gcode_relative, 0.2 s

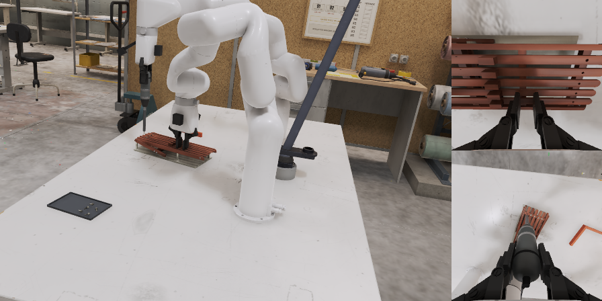R 552 -13 292, -1 1 -100, 9 -100 -2, 35. L 383 25 73, 0 -1 -100, -97 24 -1, 20. Camera -16 1429 593, 15 -93 -35, -97 -20 10

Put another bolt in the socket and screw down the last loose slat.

T1 G91 G1 X0.0 Y0.0 Z-1.8 A0.0 B0.0 C0.0 S20.0
T2 G91 G1 X0.0 Y0.0 Z0.0 A0.0 B0.0 C0.0 S20.0
